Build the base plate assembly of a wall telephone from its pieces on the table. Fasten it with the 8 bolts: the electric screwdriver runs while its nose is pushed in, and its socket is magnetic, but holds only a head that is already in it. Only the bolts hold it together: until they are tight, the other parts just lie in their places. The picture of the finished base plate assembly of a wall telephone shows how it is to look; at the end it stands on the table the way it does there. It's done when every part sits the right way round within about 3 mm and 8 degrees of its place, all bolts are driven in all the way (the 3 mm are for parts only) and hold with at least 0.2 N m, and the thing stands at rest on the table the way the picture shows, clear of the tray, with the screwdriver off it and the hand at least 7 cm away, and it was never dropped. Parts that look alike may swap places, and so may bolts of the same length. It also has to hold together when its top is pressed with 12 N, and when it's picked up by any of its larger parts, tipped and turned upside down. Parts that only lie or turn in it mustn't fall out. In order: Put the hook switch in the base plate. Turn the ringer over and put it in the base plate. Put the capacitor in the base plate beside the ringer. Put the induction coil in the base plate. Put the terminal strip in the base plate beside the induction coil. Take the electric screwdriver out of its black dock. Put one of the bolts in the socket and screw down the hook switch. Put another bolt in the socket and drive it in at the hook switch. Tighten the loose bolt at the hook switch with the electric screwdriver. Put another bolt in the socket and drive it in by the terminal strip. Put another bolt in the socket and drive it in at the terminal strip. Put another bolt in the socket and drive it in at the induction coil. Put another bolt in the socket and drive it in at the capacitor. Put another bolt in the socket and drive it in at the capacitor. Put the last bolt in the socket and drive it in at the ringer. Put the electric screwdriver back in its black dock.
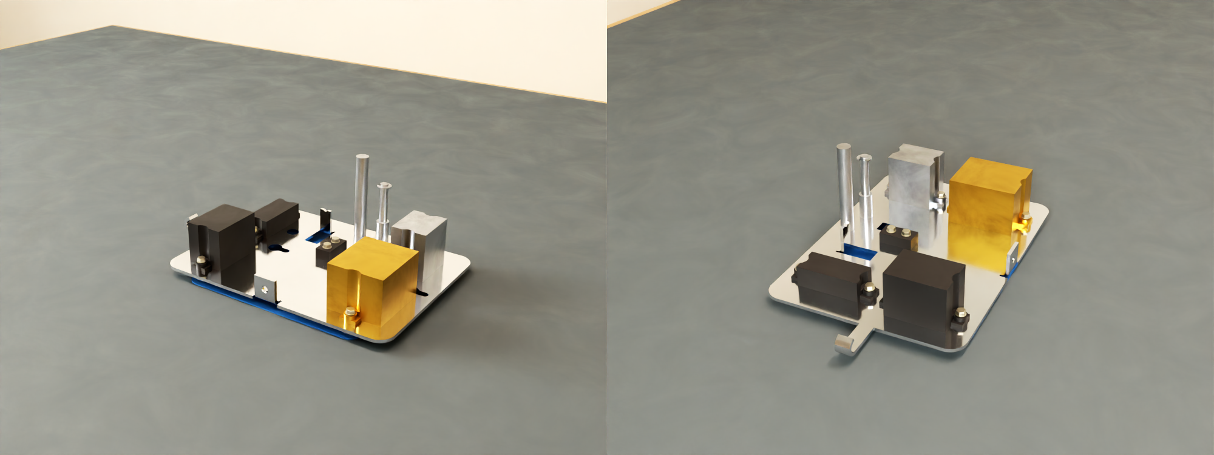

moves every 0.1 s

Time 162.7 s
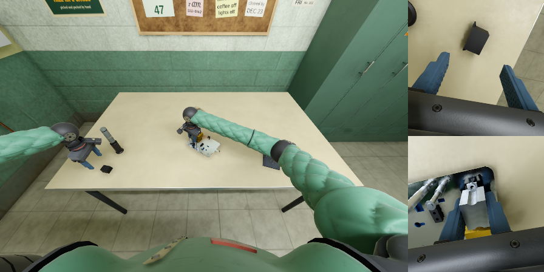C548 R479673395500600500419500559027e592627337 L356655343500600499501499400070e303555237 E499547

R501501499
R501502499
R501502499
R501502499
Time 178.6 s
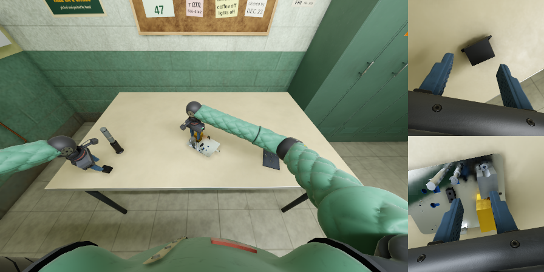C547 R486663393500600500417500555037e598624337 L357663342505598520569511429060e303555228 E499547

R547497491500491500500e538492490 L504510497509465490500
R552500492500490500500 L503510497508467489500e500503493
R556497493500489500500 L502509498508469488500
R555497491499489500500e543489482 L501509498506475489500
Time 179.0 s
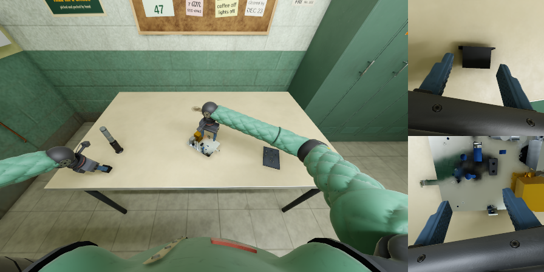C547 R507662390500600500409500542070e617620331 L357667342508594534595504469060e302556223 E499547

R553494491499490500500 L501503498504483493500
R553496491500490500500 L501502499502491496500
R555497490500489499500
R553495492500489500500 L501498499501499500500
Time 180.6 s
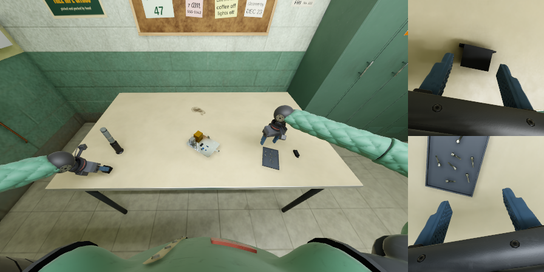C547 R596659377500600500402500481070e677589283 L356669342508592538598500481060e301556223 E499547

R552498491500489500500
R552497491500489500500
R553497491500490500500e514478475
R554498491500490500500
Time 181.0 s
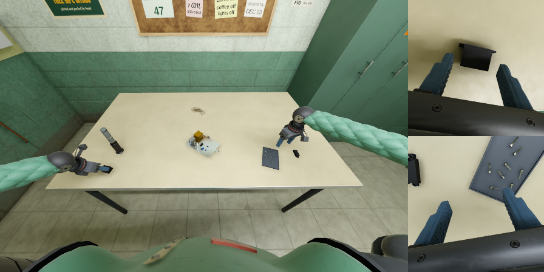C547 R619658374500600500406500466070e684580270 L356669342508592538598500481060e301556223 E499547

R554498491500489499500
R550499491500490500500
R548498492500491500500
R541497494501492500500
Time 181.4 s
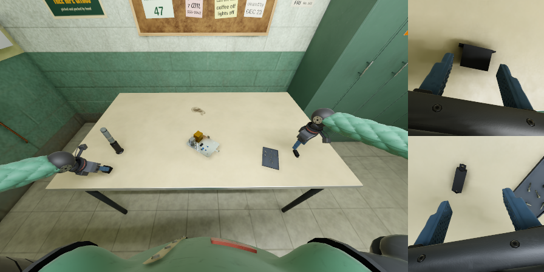C547 R637658371500600500411500454070e688572260 L356669342508592538598500481060e301556223 E499547

R528496495501494499500
R516497496
R506498498500499500500
hold
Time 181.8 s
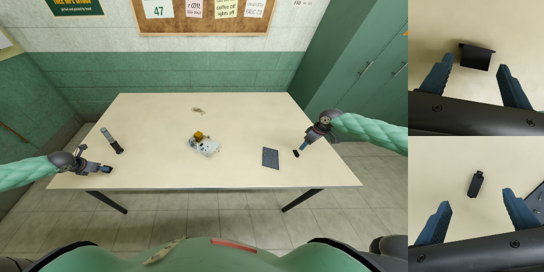C547 R645657370500600501414501449070e690569256 L356669342508592538598500481060e301556224 E499547

hold
L500499499
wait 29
L500500499
L500503500
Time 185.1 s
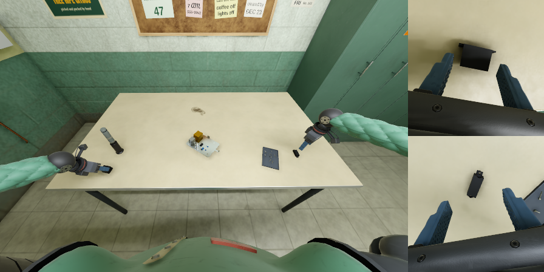C547 R645657370500600501414500449070e690569256 L356669342508592538598500481060e301556224 E499547

L500507501
L501512502
L501515503
L500514503
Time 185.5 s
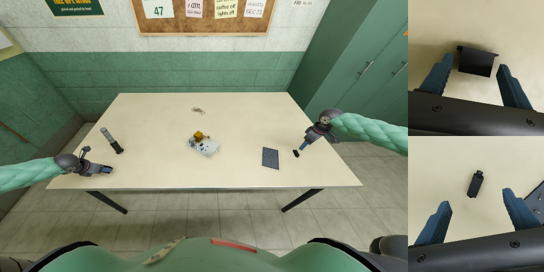C547 R645657370500600501414500449070e690569256 L356675344508592538598500481060e301556228 E499547

L500511502
L500506500
L500503500
hold
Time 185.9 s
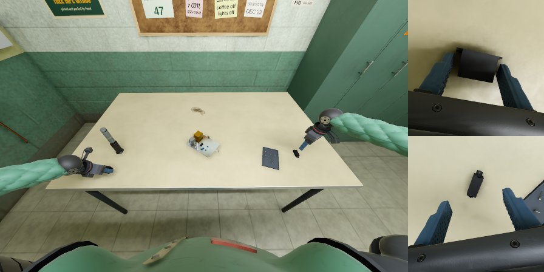C547 R645657370500600501414500449070e690568256 L356678344508592538598500481060e301557231 E499547

hold
L500499499500500500460
L500499499500500500460
L500499499500500500460
L500499499500500500460
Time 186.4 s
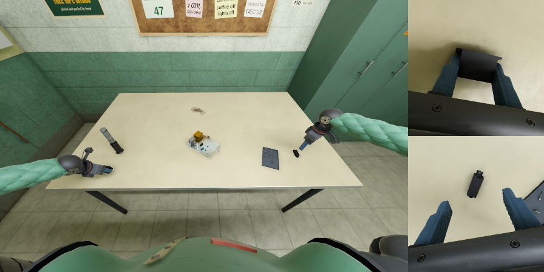C547 R645657370500600501414500449070e690568256 L356678344508592538598500481041e301557231 E499547

L500499500500500500490
L500499500500500500490
L500499499500500500490
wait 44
L500497499
L500494499
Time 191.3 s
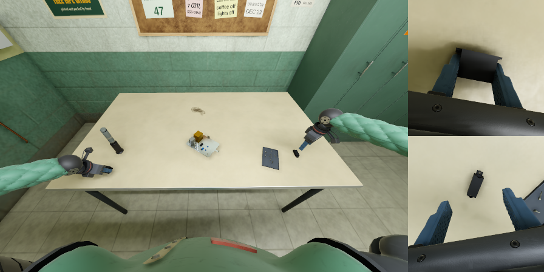C547 R645657370500600501414500449070e690568256 L356678344508592538598500481041e301557231 E499547

L503488498
L508482495
L520478491501502502500
L531477487501504504500
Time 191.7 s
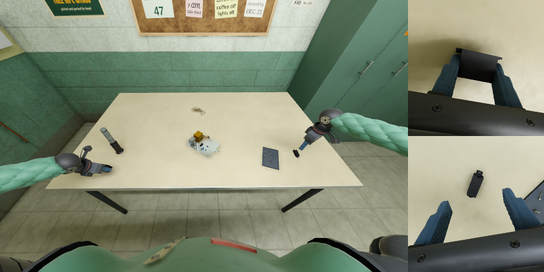C547 R645657370500600501414500449070e690568256 L360672342507592538598501480041e301556228 E499547

L539480487501507507500
L543482491502510511500
L546486495502513514500
L548490498502515516500
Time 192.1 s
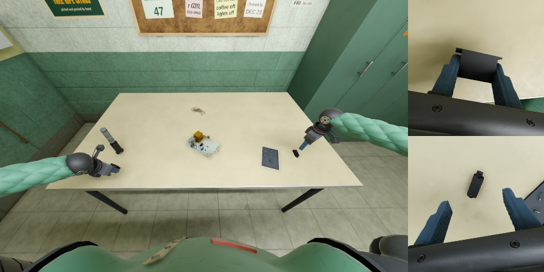C547 R645657370500600501414500449070e689569256 L378664339499592540593516466041e301557235 E499547

L548491501502515517500e506507563
L548490504502515517500
L547491506501515517500
L548494505500515518500
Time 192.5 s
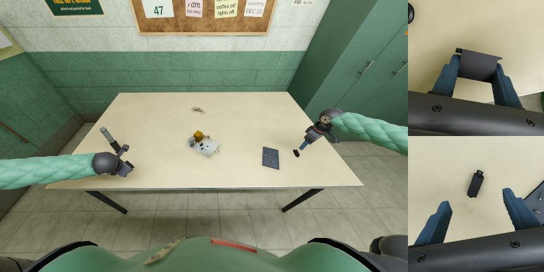C547 R645657370500600501414500449070e690568256 L396661339487589543579536450041e305559261 E499547

L548495507499514518500
L547496508499513517500
L547496509498513517500
L548495509498513517500e552509584
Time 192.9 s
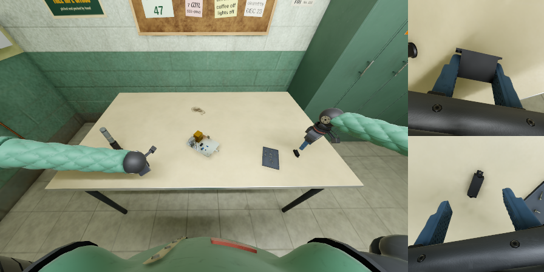C547 R645657370500600501414500449070e689568255 L416659343474585546555552435041e319564297 E499547

L546495509497513517500
L546495510497513518500e563504575
L547497510496513518500
L547497511496512518500e571503564
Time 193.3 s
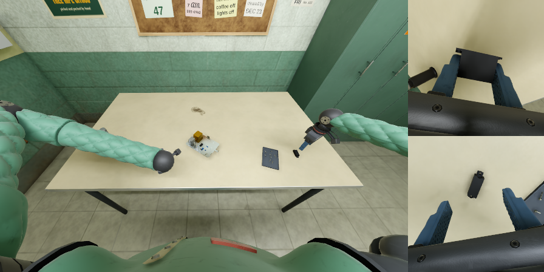C547 R645658369500600501414500449070e689568255 L438658347460577549523560424041e344567327 E499547

L548498513495512518500
L548497516495511519500
L547497517494511519500e575498544
Re498502507 L546498518494511519500
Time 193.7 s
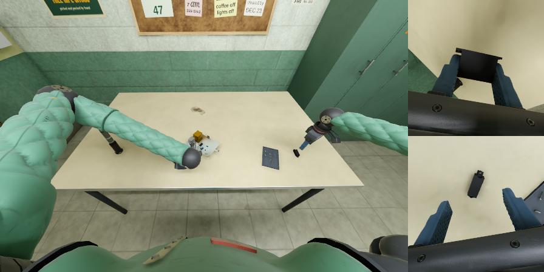C548 R644657369500600501414500449070e689568254 L456657353450570551497558418041e374566348 E499547

L545499518493511519500
L545499518493510519500
L545500519492510518500
L545500520492509519500
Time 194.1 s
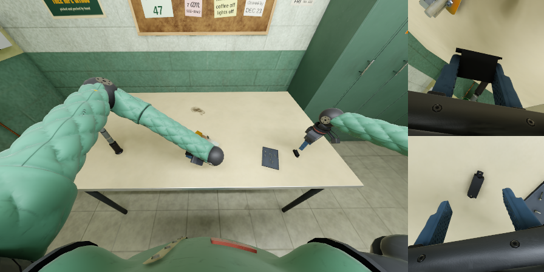C548 R644657369500600501414500449070e688567254 L475658361439560553470544415041e404565359 E499547

L544501522492509519500e571495513
L543503524491508519500e571493509
L541504527491508518500e575484505
L538505530491507517500e581473501
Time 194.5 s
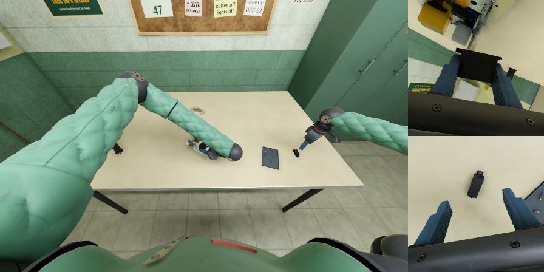C548 R644657369500600501414500449070e688567254 L496660372430546554448518416041e433561363 E499547

L535507532492506514500e573482497
Re498508506 L531510531494504510500
L522514526497503506500
L514519520
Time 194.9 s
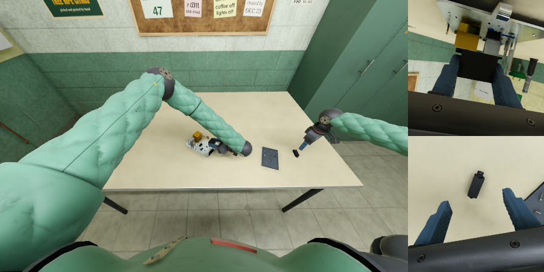C547 R643658369500600501414500449070e687568255 L508665384426539554442502419041e455559362 E499547

L507515513500501501500
L502512505
L500506500
L499501499
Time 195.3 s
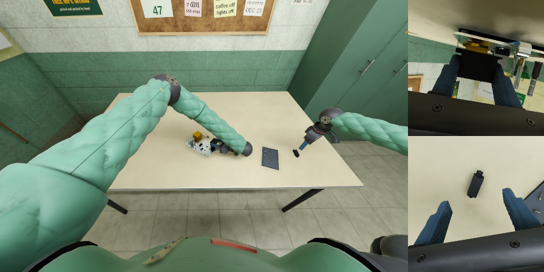C548 R643657369500600501414500449070e688567254 L512671389425538555441500419041e459563361 E499547

hold
hold
R499498499
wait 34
L499499499
L498500499e506503499
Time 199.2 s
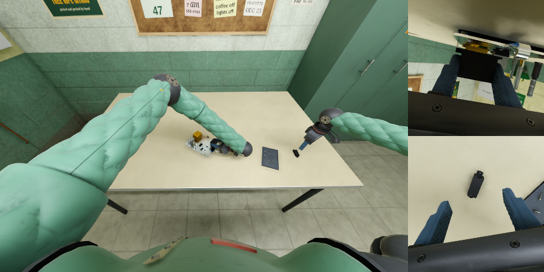C548 R643657369500600501414500449070e688567254 L511671389426538555441500419041e458563361 E499547

L498501499
L497502499
L497502499
L497503498
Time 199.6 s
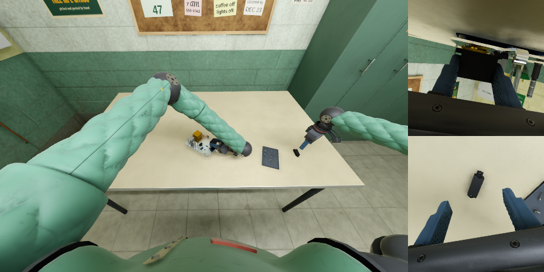C548 R643656369500600501414500449070e688567254 L511671389426538555441500419041e458562361 E499547

L499502499
L500501499
L499501499
L499501499
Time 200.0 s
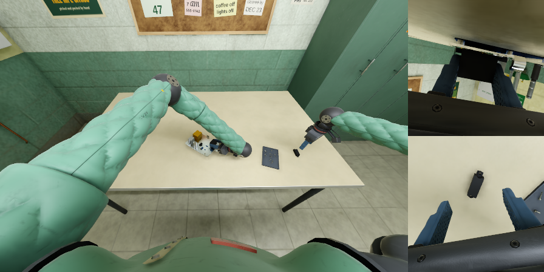C548 R643656369500600501414500449070e688567254 L511672389426538555441500419041e459563361 E499547

L498501499
L498501499
hold
hold
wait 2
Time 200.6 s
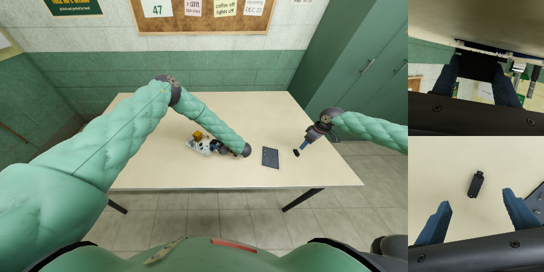C548 R643656369500600501414500449070e688567254 L511673389426538555441500419041e459564361 E499547

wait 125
L498499499499500500515
L498499499499500500510
hold
hold
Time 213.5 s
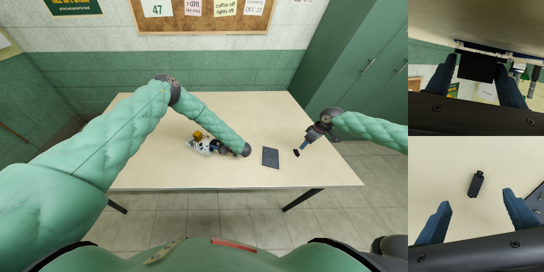C548 R643656369500600501414500449070e688567254 L510673389426538555441499420051e458563361 E499547

R499498499500500500468 L499498498
R499500499500502500500 L500497498
R499504499500506500500e497505509 L501495498
R498513501500514500500 L503490496
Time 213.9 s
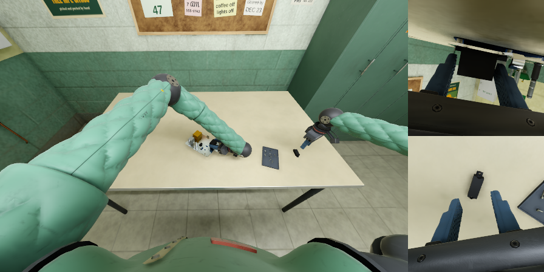C548 R643658369500600501411500454038e688568254 L511672388426538555441499419051e459564361 E499547

R497522503500523500500 L506485493501500499500
R496528504500528500500 L505479492501499497500
R498529505500530499500 L502471493502497495508
R498523503500525499500 L494465494504496491500e484480504
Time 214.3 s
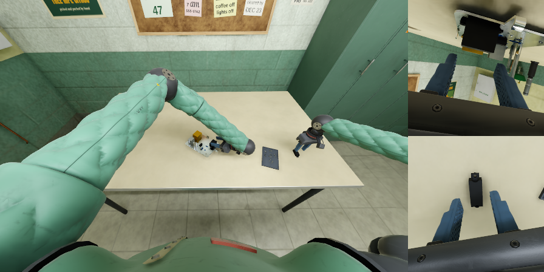C548 R642670371500600500400500492038e686573258 L512663386426541554443504418051e456558361 E499547

R498514501500517500500e495512511 L487461493506494488500e476472504
R499506500501509500500 L478459495507492485500e472459503
L471460497507491483500e464460502
L464466497507490483500
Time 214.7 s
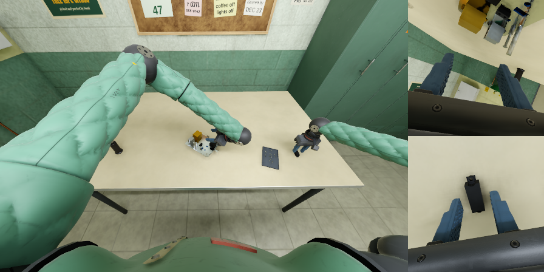C548 R642674372500600501400500504038e685576259 L503647384431552551455524414059e442543363 E499547

R499497500500500500500 L462468498506489483500
L459473498506489483500e440485496
L458474498506489484500
L455476497506488484500
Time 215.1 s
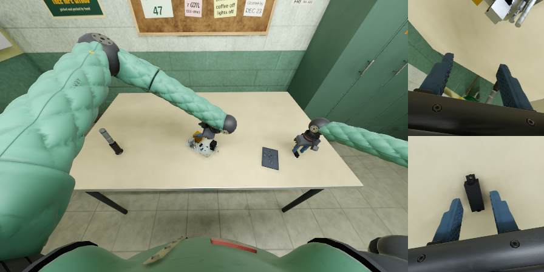C548 R643675372500600501400500504038e686575260 L489638384437563546474539412059e416534361 E499547

L453479496505487484500
L451481497505487485500e435495481
L451482500505487485500
L451483500504486485500
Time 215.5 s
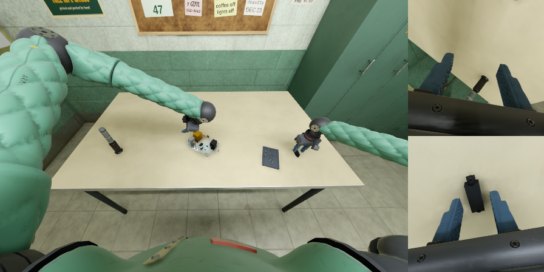C548 R643673372500600501400500504038e686575259 L467627384446574539505549413059e386530353 E499547

L451484499503486485500e438500472
L450488497503485486500
L450490497503485486500
L450493497503485486500e442517461
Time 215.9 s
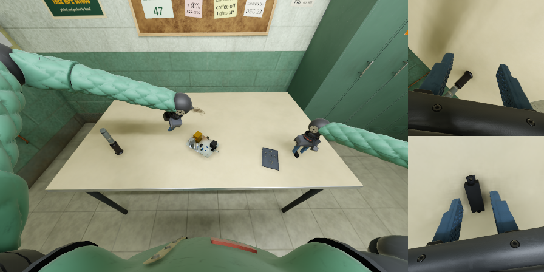C548 R643675372500600501400500504038e686576260 L446624383455583532533549419059e359532338 E499547

L450491498503484486500
L449491497502484487500
L449490495501484488500
L447492494501483488500
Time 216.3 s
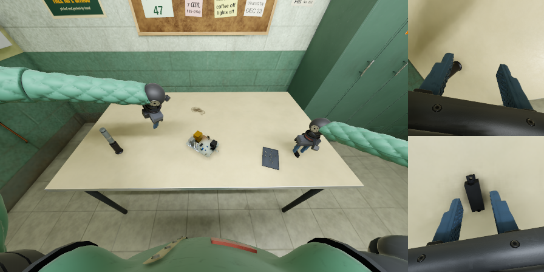C548 R644674372500600501400500504038e687575260 L425620382465590525560542432059e336537319 E499547

L447493494500483488500e461508453
L448496495500483488500
L449497497500483488500
L448499497499482489500e474509458
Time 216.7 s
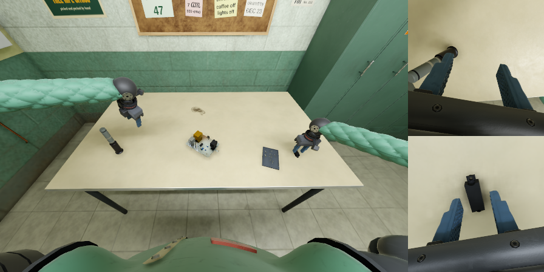C547 R644674372500600501400500504038e687575260 L403618381476596517581529450059e319541297 E499547

L450500497498483490500
L450500497498483490500
L449500497497482490500
L448500496497481490500e487506469
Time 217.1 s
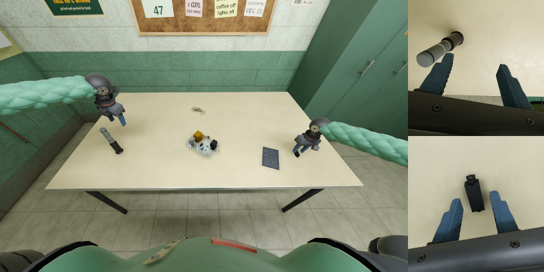C547 R644674372500600501400500504038e687576260 L383619380487599508595514472059e311544280 E499547

L449500496497482491500
L451502495496483492500
L456505495496484493500
L467505496497487494500
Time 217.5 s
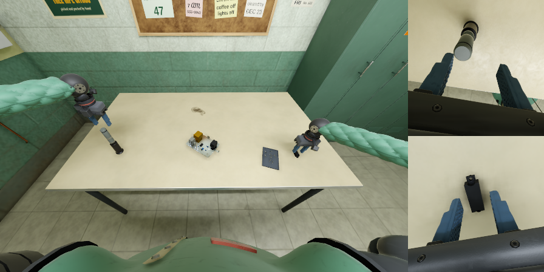C547 R644674373500600501400500504038e687576261 L363621379498600501600502496059e306548267 E499547

L479504497498492496500
L490501499499496499500
hold
hold
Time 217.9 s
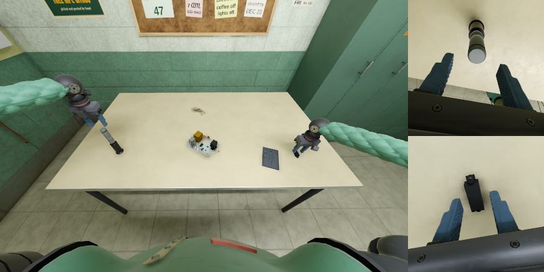C547 R644674373500600501400500504038e687576261 L359622379500600499600500502059e306548264 E499547

hold
hold
L500499498
hold
hold
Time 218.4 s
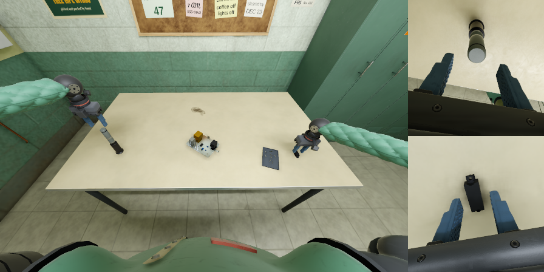C547 R644674373500600501400500504038e687576261 L359622378500600500600500501059e306548264 E499547

hold
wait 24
R500501499
R500505499
R501508499
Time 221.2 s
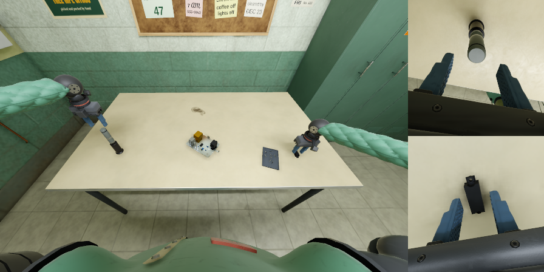C547 R644676373500600501400500504038e687576261 L359622378500600500600500501059e306548264 E499547

R501510499
R501509499
R501506499
hold
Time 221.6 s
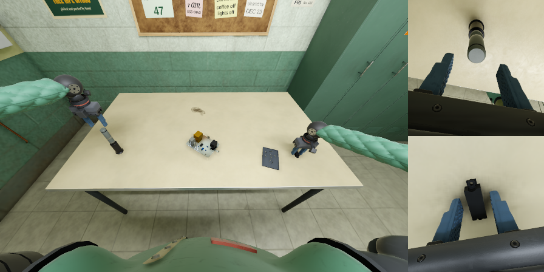C547 R645680373500600501400500504038e687578261 L359622378500600500600500501059e306548264 E499547

hold
R500498499500500500462
hold
hold
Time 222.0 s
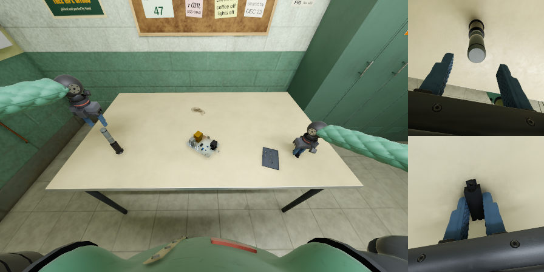C547 R645680373500600500400500504020e687578262 L359622378500600500600500501059e306548264 E499547

R500499499
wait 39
R500498499
R500495499
R498491500
R493487499500501500500
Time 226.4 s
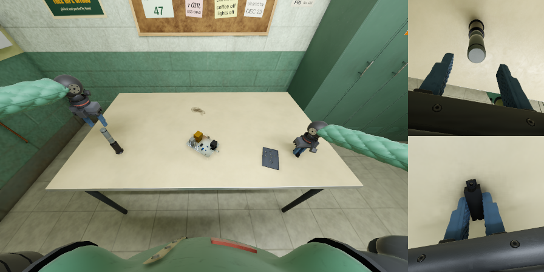C547 R645678373500600501400500504019e687578261 L359622378500600500600500501059e306548264 E499547

R482486499500503500500
R468488500500504500500
R457491501500505500500
R451493501500506500500
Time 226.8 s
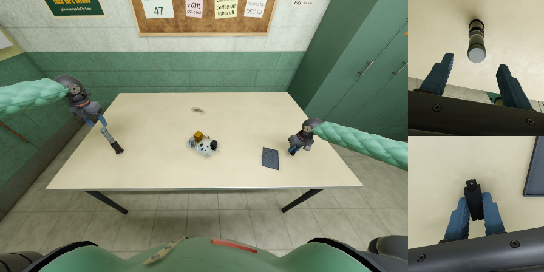C547 R633674373500600500400500509019e686579264 L359622378500600500600500501059e306548264 E499547

R448494500500506500500
R447494499500506500500
R446495499500506500500e487519526
R444495499500507500500 Le502497507
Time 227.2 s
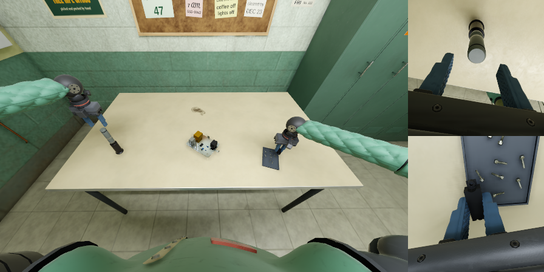C547 R610672373500600500402500518019e682586272 L359622378500600500600500501059e306548264 E499547

R446495500500507500500
R446494501500506500500
R446495502500506501500
R447493503501506500500
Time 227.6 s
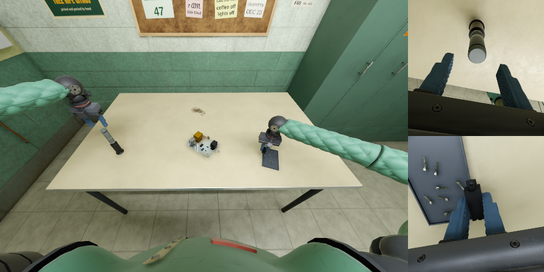C547 R587671374500600500404500528019e675595283 L359623378500600499600500501059e306549264 E499547

R446494502500506500500
R446494502500506500500
R447494501500507500500e471523535
R445494500501507500500 Le502500507
